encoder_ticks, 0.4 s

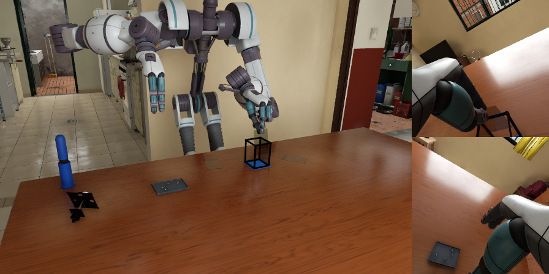R joints 66 80 -46 123 55 -70 53, 625 -422 294, 0 0 -100, 99 -16 0, 119, tips 21 -13 152, 30 130 154, 6 130 155. L joints 40 11 -44 119 -23 -92 55, 652 -20 158, 32 1 -95, -92 -25 -31, 0, tips 22 -48 153, 25 -63 155, 9 -56 78. Torso joints 500. Base. Camera 1623 -660 522, -87 36 -33, 38 92 0
2801,2959,1520,3445,2678,1250,2655,119,21,-13,152,30,130,154,6,130,155,2506,2174,1551,3402,1788,997,2674,0,22,-48,153,25,-63,155,9,-56,78,500,0,0,2048

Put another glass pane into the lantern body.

2800,2958,1520,3445,2677,1250,2655,119,21,-13,152,30,130,154,6,130,155,2487,2191,1537,3373,1781,1041,2710,0,25,-59,149,28,-50,150,9,-56,78,501,0,0,2048
